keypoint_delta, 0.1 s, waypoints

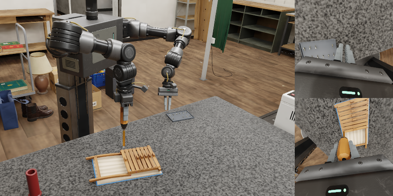R -71 605 1040, 0 100 0, 30 0 -95, 31. L 155 748 1393, 3 92 -38, -100 0 -8, 9. Base. Camera 829, 2 44 90, 100 -5 0

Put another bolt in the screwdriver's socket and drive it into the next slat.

R496509496510500469491500529 L523505515499516549506516562 B500500501
